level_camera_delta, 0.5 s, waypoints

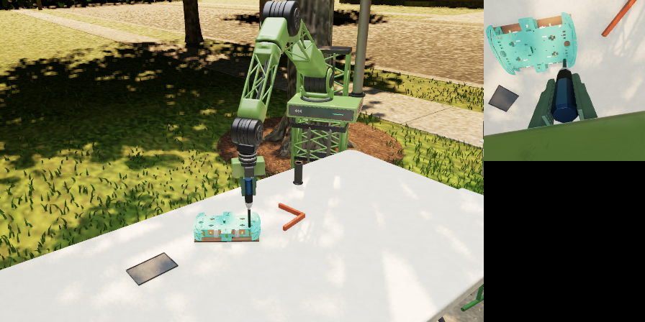R 7 695 1250, 0 100 1, 99 0 10, 28. Base. Camera 1641, -1 41 91, 100 2 0

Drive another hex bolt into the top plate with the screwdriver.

R500501499500500501487
